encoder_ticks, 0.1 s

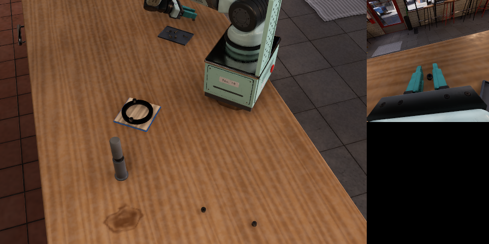R joints 12 88 -23 57 -31 76 -42, 392 -390 796, -69 -58 -42, -64 77 0, 26. Camera -339 1163 1928, 30 -59 -75, -89 -45 0
2184,3054,1787,2694,1696,2916,1569,26

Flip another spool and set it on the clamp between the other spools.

2184,3059,1787,2689,1695,2916,1571,26
